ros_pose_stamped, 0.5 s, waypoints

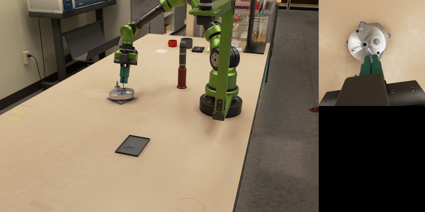R 434 -9 69, -2 34 -94, 99 16 4, 6. Camera -180 1260 576, 30 -86 -41, -94 -33 0
pose: {position: {x: 0.4338, y: -0.0086, z: 0.0685}, orientation: {x: -0.634, y: -0.753, z: -0.128, w: 0.119}}
gripper: {position: 0.0061}

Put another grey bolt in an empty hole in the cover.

pose: {position: {x: 0.4335, y: -0.0068, z: 0.0660}, orientation: {x: -0.634, y: -0.753, z: -0.130, w: 0.118}}
gripper: {position: 0.0032}
